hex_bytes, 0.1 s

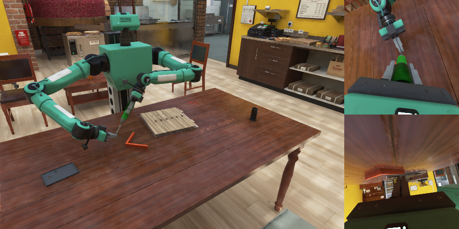R -323 693 1106, 61 51 60, -70 -1 72, 2. L -250 571 1178, -44 79 -43, -26 34 90, 37. Base. Camera 747, 0 45 89, 100 -1 0

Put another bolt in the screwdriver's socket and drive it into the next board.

7FA7FB7F27F4889800FFE8077FA801809804764FFF800800800
